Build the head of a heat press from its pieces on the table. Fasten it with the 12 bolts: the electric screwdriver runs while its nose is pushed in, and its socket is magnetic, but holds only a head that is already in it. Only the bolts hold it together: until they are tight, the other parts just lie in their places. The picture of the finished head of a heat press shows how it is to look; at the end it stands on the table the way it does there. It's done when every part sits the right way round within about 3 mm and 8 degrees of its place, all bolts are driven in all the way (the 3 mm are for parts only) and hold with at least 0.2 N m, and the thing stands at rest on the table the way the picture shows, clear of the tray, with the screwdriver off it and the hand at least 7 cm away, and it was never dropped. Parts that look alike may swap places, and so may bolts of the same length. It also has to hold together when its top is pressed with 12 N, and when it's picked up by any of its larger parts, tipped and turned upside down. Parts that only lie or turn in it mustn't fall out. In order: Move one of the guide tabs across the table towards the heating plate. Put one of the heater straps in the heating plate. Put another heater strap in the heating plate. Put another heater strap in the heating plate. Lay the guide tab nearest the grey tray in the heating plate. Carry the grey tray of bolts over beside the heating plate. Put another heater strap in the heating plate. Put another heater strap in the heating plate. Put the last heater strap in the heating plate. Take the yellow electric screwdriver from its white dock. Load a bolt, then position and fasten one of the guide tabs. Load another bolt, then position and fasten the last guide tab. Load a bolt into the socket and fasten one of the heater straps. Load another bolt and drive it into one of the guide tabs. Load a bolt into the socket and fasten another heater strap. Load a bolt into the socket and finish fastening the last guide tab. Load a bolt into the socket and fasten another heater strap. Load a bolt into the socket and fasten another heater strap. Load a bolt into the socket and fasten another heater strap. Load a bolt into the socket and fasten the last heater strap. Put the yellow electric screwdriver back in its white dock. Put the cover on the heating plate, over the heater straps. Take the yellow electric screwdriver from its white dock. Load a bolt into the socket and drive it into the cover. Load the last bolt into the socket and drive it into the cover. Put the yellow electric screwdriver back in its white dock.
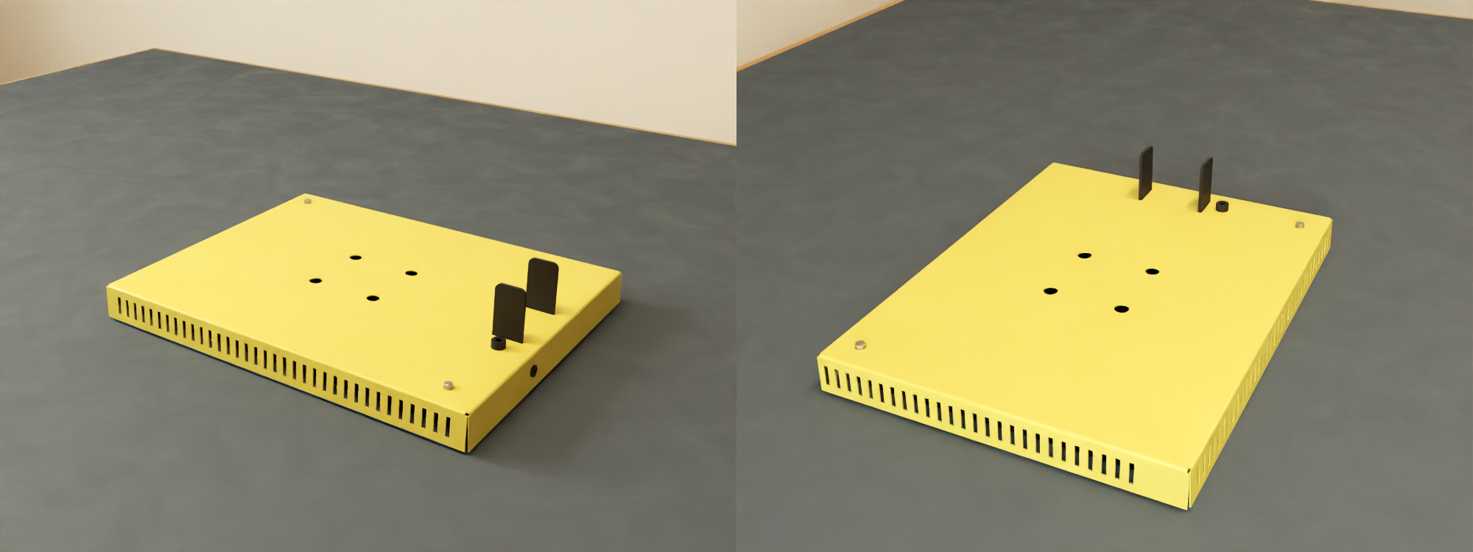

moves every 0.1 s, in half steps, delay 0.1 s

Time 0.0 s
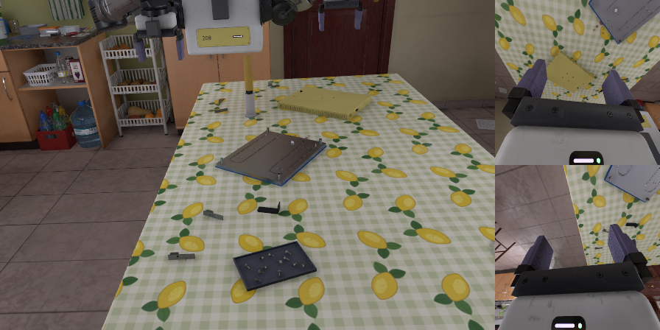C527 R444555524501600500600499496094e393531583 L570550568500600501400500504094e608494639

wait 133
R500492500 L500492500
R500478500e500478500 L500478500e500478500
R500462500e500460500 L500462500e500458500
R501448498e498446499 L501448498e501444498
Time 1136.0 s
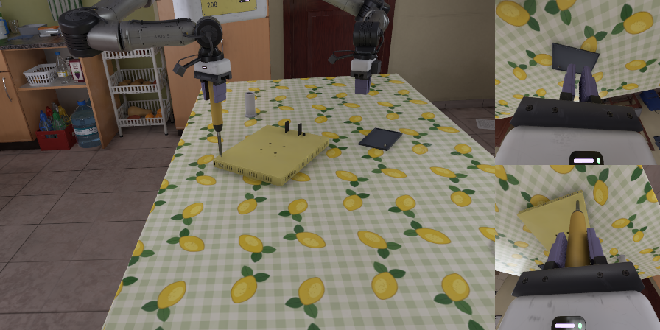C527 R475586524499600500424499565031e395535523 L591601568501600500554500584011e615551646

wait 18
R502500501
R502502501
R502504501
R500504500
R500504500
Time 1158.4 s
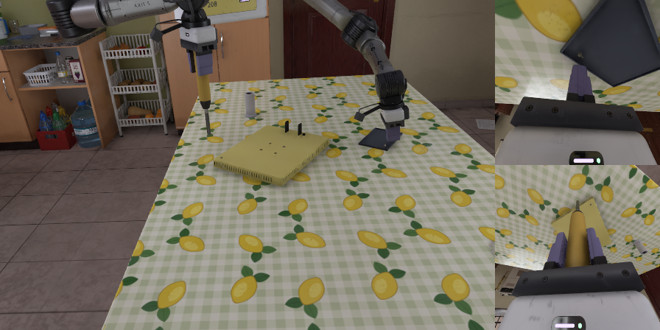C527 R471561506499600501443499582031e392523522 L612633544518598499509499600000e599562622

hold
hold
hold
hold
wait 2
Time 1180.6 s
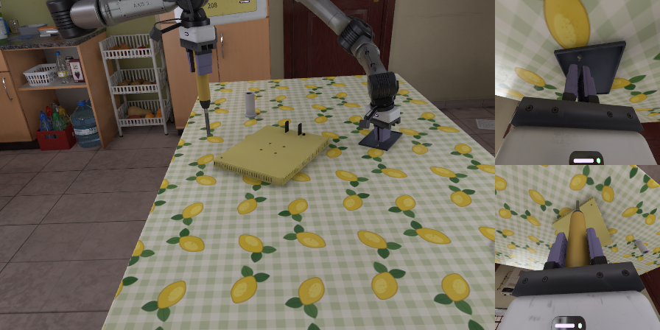C527 R471561505500600501443499582031e392524522 L605633548515598510444500583006e595567622

L501508498500498500500
L501510498
L500510500
L498508499
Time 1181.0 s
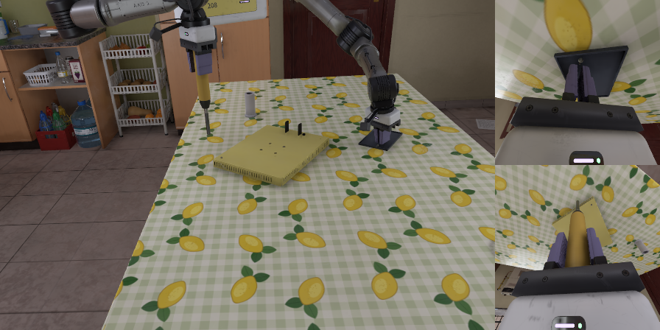C527 R471561505500600500443499582031e392524522 L605635548514598511442500582006e594568622

L499506502
L500506500
L500506500
hold
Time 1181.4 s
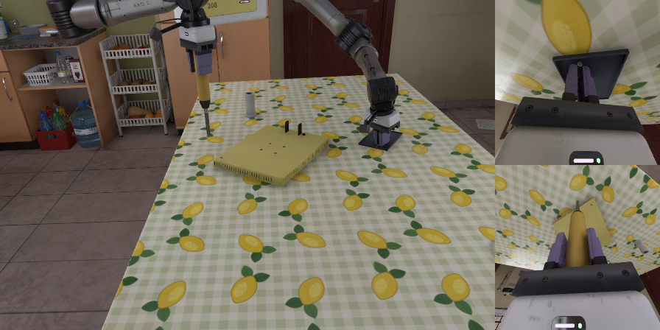C527 R471561505500600501443499582031e392524522 L605637548514598511442500582006e594568622

hold
L501500498500500500494
hold
L500500500
hold
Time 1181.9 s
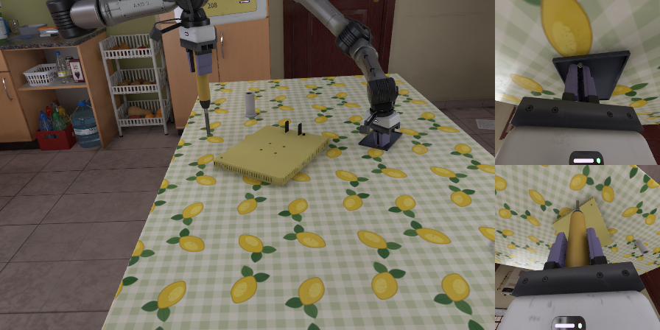C527 R471561505500600501443499582031e392524522 L605637548514598511442500582006e593568621

hold
hold
hold
hold
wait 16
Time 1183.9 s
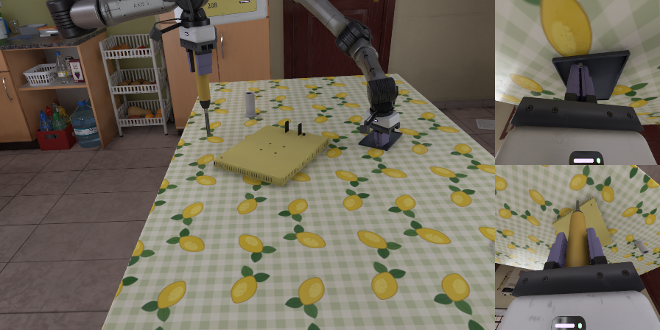C527 R471561505500600501443499582031e392524522 L605637548514598511442500582002e594568621

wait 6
L501496498
L501490498
L499480497
R501498498 L498474496499500502500
R503498499 L489472491497502510500
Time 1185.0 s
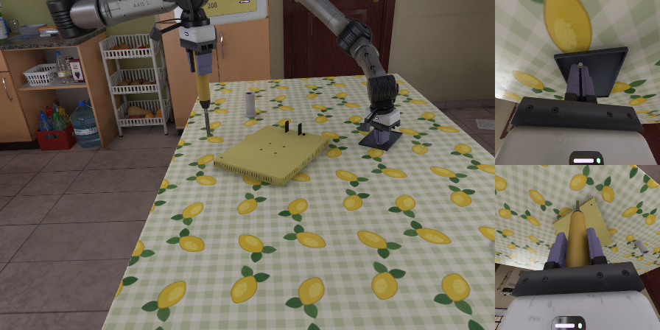C527 R471561505500600501443499582031e392524522 L605634547514598511442500582002e594568622

R507498500 L476476481491502518500
R522496502500498500500 L458476470486504531500
R540494503500496500500e537496485 L440476459480506544500
R566492507500494500500 L426470448473508556500
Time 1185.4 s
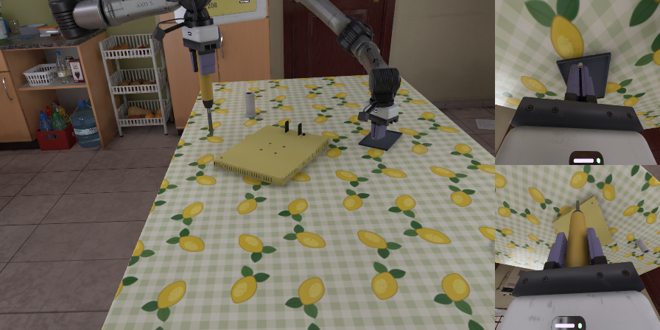C527 R474561506500600501443499582031e394524521 L598629543498600503445496583002e595567622

R586492508500492500500 L415464439467508562500
R600490509500490500500 L408458435462508566500
R607488509500490500500 L405454433461508568500
R610488511500490500500 L407452434462506566500
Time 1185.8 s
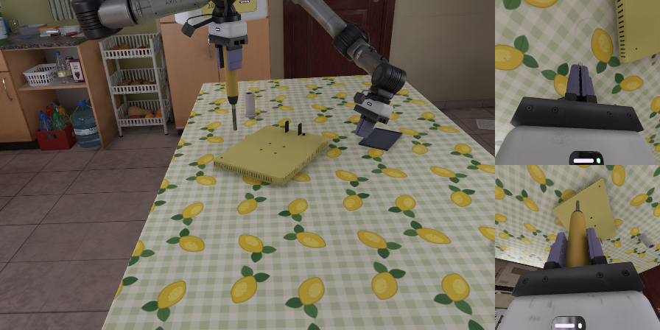C527 R492559507499600501438499578031e409524516 L580621530454587482452493588002e591570620

R612488512498490499500e608490491 L411452435463504562500
R611486513498490499500 L427460442465504554500e451512466
R610486515500490500500 L445468455471502543500
R612486512501490498500 L465474469480500530500
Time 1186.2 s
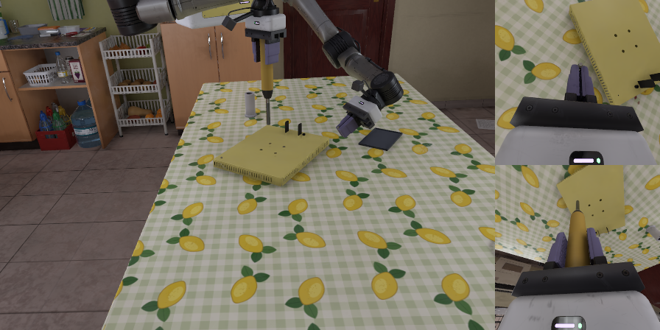C527 R515557510499600500432499574031e432522514 L563612518423554466458497591002e580575613

R613492510501490498500 L478486482489500519500
R610490511498490499500 L488494493494500510500
R609490510498490499500
R600492509498490499500 L500500500
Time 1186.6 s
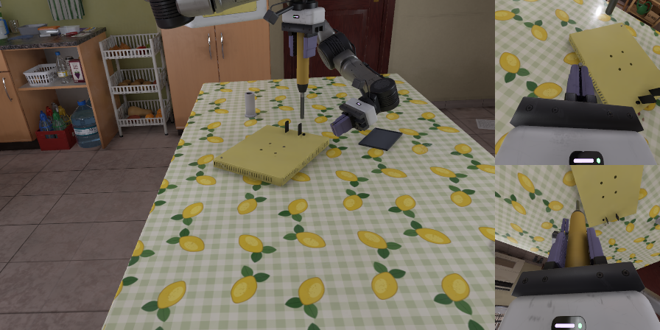C527 R535556512499600501428499569031e456520518 L559610514417541462458499591002e575575609

R585500507498492499500
R563510503
R542520500500498500500
R522520499
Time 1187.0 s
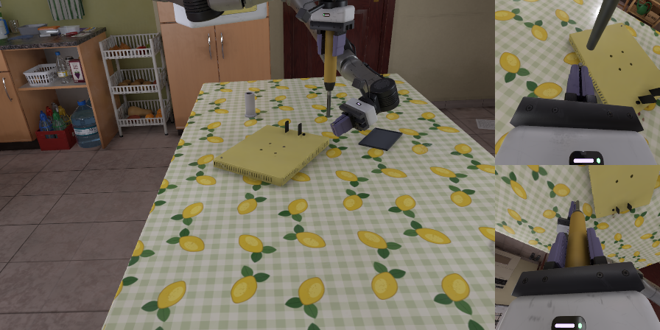C527 R555556514499600500424499565031e474518526 L559610514417541462458499591002e575575609

R508514498
hold
L500498500
hold
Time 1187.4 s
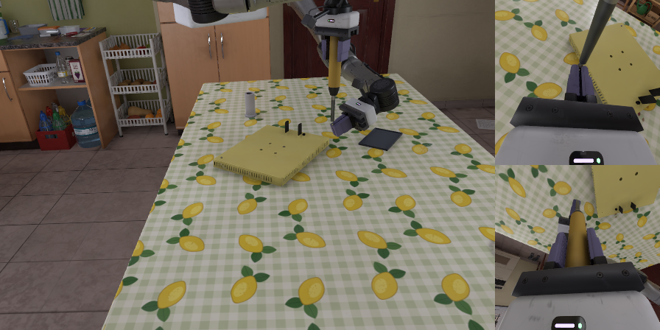C527 R556559514499600500424499565031e477519528 L559610514417541462458499591002e575575609

hold
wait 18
R500500500
R502502501
R502506501
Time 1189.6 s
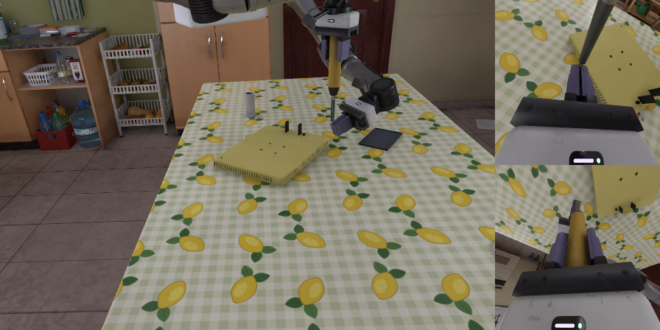C527 R556559514499600500424499565031e477520528 L559609514417541462458499591002e575575610

R503506499
R501504498
R500502500
R500500500
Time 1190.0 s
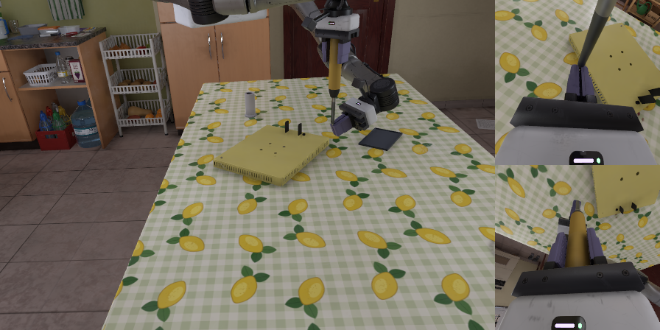C527 R557561514499600501424499565031e477520528 L559609514417541462458499591002e575575610

R500500500500498500500
hold
hold
hold
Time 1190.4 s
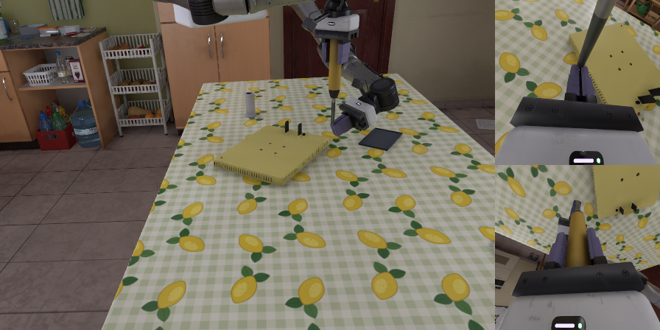C527 R557561514499600500423499564031e477520528 L559610514417541462458499591002e575575610

hold
L501498498
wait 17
R501500498502490501500
R501500498502478501500
R500500500500474500500
R500500500500474500500
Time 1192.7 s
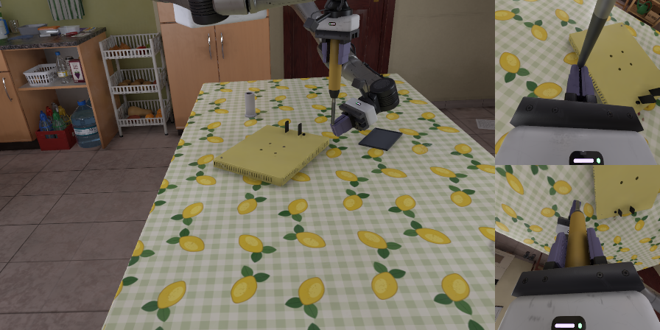C527 R557561513499600500419499558031e478520528 L559610514417541462458499591002e575575610

R500500500500474500500e497494498
R500498500500472500500
R500498500500472500500
R500498500502474501500
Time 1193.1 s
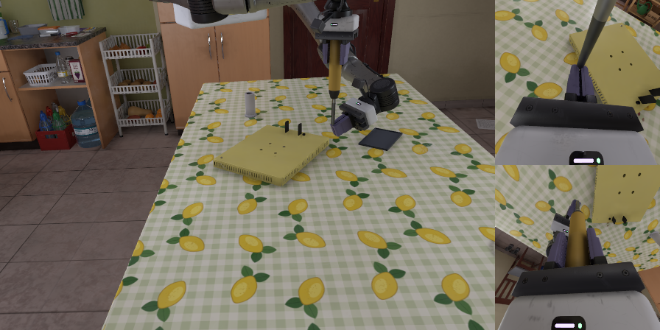C527 R557561513499600500409499542031e477520528 L559609514417541462458499591001e576576610

R502498501502474501500
R502500501500472500500
R502500501500472500500
R500498500503474499500
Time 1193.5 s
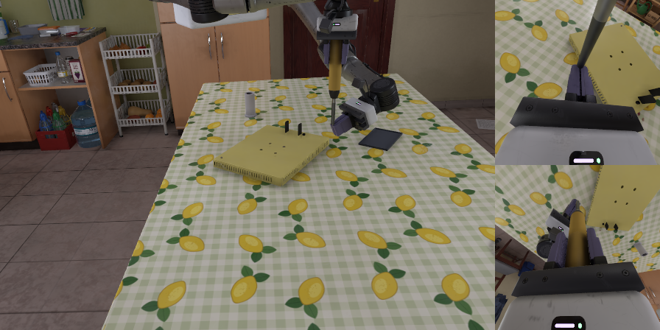C527 R557561513499600499403499523031e477520528 L559609514417541462458500591001e576576610

R500498500503474499500
R500498500502474501500
R500498500502474501500
R500498500502472501500
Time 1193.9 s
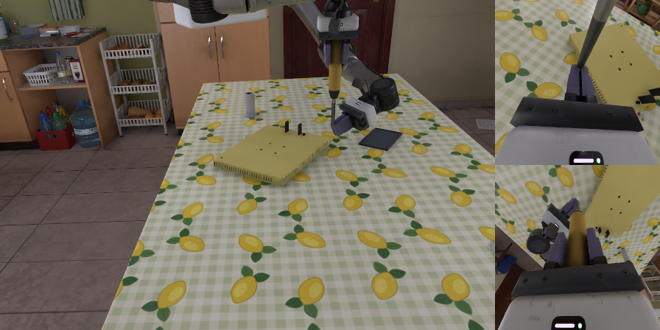C527 R557561513499600499400499504031e477520528 L559609514417541462458500591002e576576610

R500498500500472500500
R500498500500474500500
R501498498502474501500e500492500
R501498498502476501500 Le499492497
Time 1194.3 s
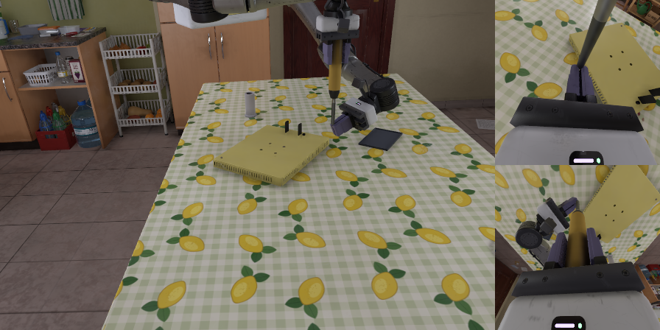C527 R557561513499600499401499484031e477519528 L559609514417541462458500591002e576576610

R502498501500484500500
hold
R500502500
hold
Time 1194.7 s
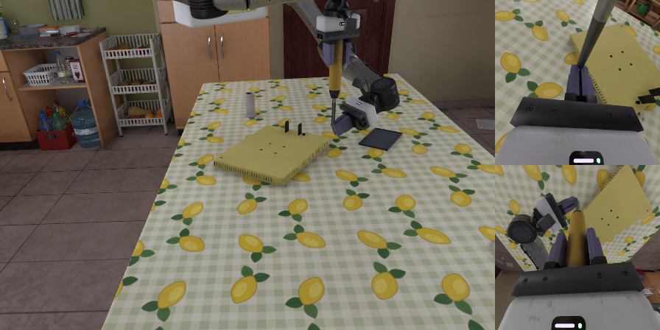C527 R558561513499600499404499473031e477518528 L559609514417541462458500591002e576575609

hold
hold
hold
hold
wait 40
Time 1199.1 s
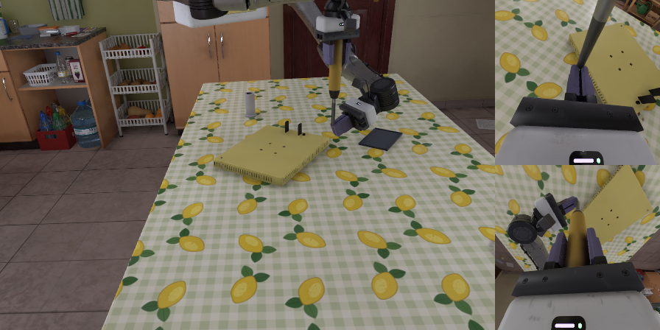C527 R558561513499600499404499473031e477518528 L559609514417541462458499591002e576575610

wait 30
L500500500500502500514
L500500500500502500509
L498500499500500500500
hold
L500500500
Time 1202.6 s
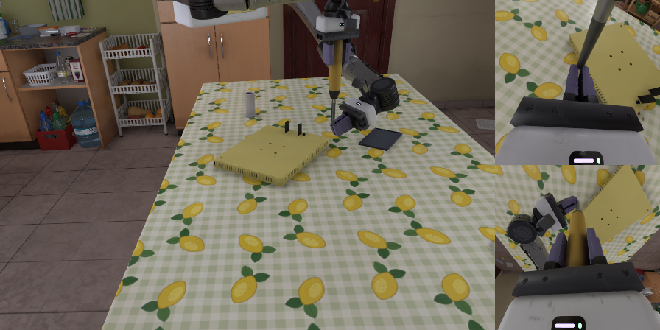C527 R558561513499600499404499473031e477518528 L559609514417541462459500591004e575575609

hold
R501494498
R501492498
R500484500 L506500501
R500476500 L513500506
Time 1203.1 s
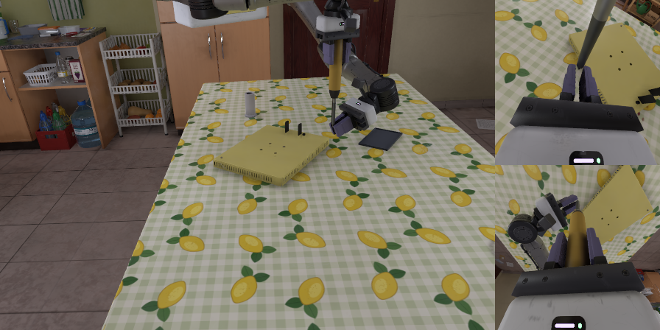C527 R558561513499600499404499473031e477517528 L559609514417541462458499591011e575575609

R500476504 L522498511499500497500
R500486512 L526498518499502495500
R500504528 L527498528497506486500
R499522544 L527498537493510473500
